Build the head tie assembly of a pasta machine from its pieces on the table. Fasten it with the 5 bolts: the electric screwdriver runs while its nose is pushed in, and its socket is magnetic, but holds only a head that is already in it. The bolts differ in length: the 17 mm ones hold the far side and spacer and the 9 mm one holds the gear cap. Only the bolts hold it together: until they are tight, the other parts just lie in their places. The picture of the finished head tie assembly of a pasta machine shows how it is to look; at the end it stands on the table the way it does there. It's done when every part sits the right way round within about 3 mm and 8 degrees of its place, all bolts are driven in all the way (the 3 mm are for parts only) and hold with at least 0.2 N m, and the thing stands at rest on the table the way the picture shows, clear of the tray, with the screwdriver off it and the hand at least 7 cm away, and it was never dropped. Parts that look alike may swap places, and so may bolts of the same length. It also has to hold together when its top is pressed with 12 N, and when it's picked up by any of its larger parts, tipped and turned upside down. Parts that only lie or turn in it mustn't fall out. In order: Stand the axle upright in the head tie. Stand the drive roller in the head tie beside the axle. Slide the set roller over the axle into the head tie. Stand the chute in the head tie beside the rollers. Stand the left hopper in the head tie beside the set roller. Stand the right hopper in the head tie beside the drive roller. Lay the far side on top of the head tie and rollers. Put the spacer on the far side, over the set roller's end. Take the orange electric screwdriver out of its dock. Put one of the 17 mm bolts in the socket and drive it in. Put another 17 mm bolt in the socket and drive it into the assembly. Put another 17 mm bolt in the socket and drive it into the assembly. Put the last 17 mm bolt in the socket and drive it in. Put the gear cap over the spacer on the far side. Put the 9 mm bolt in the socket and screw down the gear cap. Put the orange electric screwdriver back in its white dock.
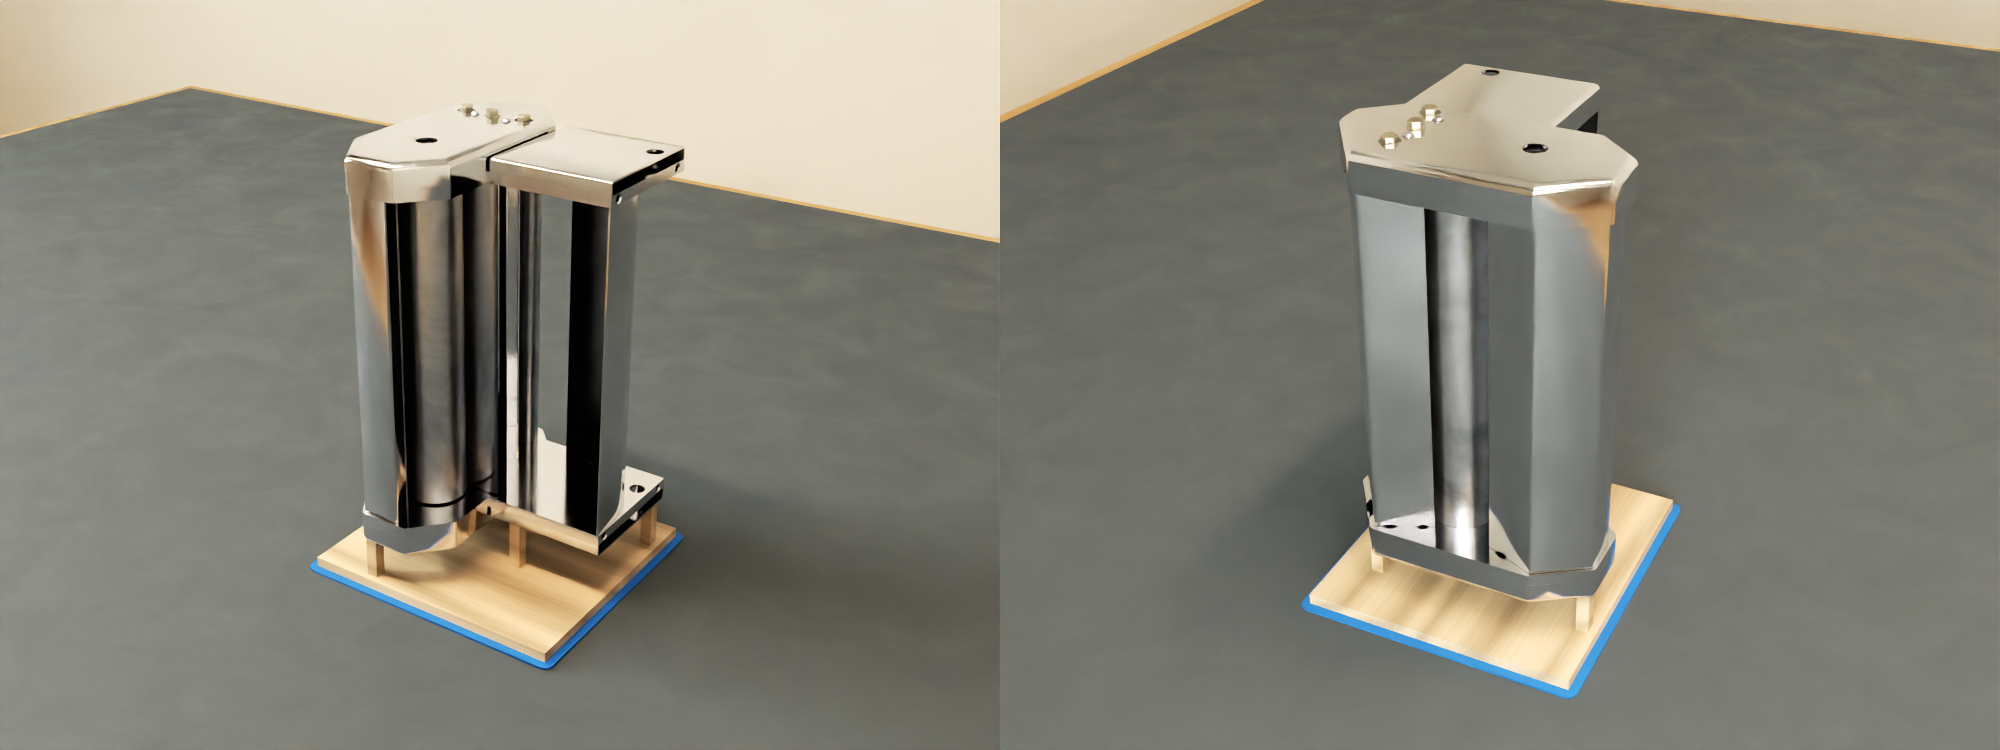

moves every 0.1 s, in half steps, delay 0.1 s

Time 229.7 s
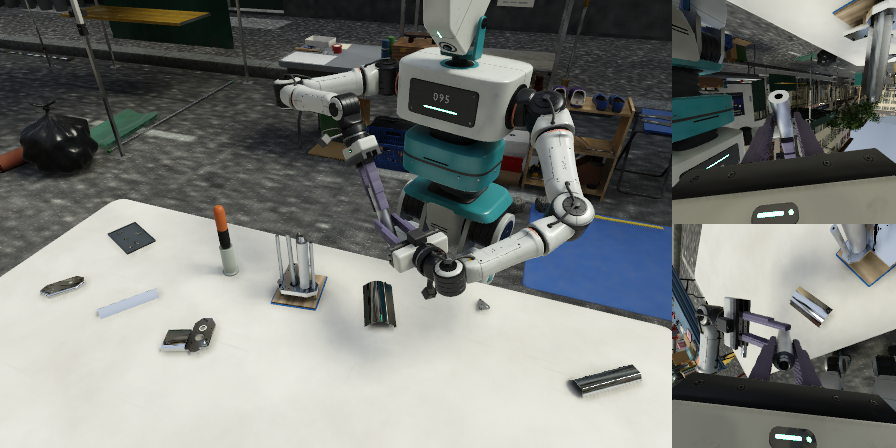C535 R523657496533581451474558577029e461614591 L526664493459510591410512458048e620640461

hold
L502500499
L508498485
L517496464
L522494452
R497498500 L524494448
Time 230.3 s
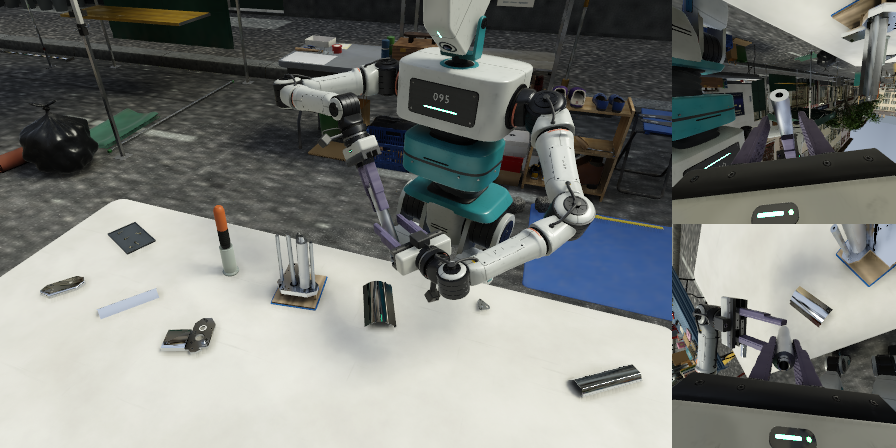C535 R523657496533581451474558577029e461614591 L528663490459510591410512458054e621639461

R480488496504502505500 L520494456
R458478486511506509500 L515496468
R442466482516510515500 L508498482
R430458481519514518500
R428452481521516521500
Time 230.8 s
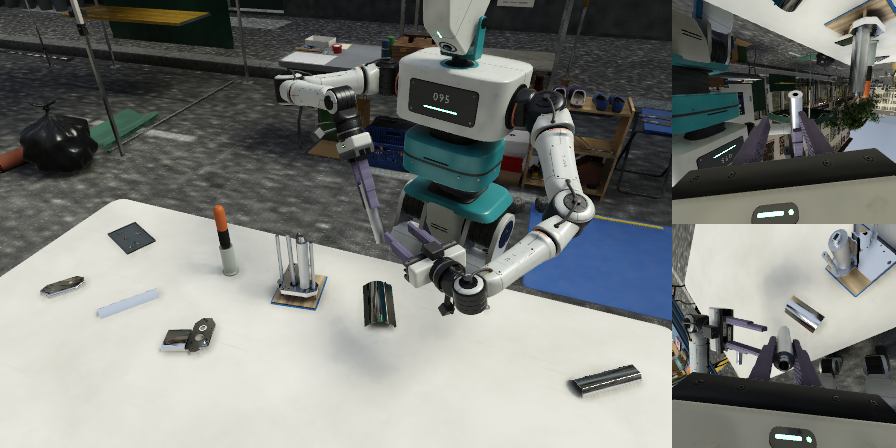C535 R515652494525586456473550582029e462608587 L532662479459510591410512458054e619638460

R428452478521514521500
R431452478521514521500
R433456481522516523500
R434462485521516524500
R436470487520514523500
